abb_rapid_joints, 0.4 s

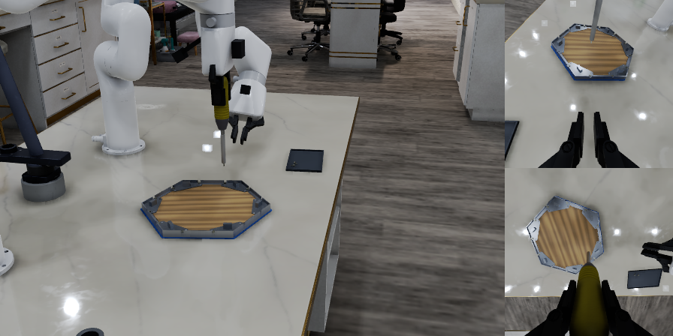R joints 32 16 17 92 -5 72 -130, 444 76 260, 1 0 -100, 1 100 0, 34. L joints -56 11 43 139 47 58 -128, 435 264 94, -4 -74 -67, -98 -9 15, 14. Camera 814 -1153 620, -22 89 -39, 97 23 -2
T_ROB_R: MoveAbsJ [32.0,16.5,17.2,91.6,-5.2,72.1,-129.6], vmax, fine, tool0;
T_ROB_R: g_MoveTo 34.0;
T_ROB_L: MoveAbsJ [-55.7,11.3,43.3,139.5,47.2,57.7,-128.2], vmax, fine, tool0;
T_ROB_L: g_MoveTo 13.6;

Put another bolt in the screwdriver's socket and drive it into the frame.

T_ROB_R: MoveAbsJ [24.1,12.1,14.0,99.9,-3.4,68.0,-139.9], vmax, fine, tool0;
T_ROB_R: g_MoveTo 0.3;
T_ROB_L: MoveAbsJ [-38.2,14.9,37.1,125.4,13.9,53.1,-70.4], vmax, fine, tool0;
T_ROB_L: g_MoveTo 9.1;
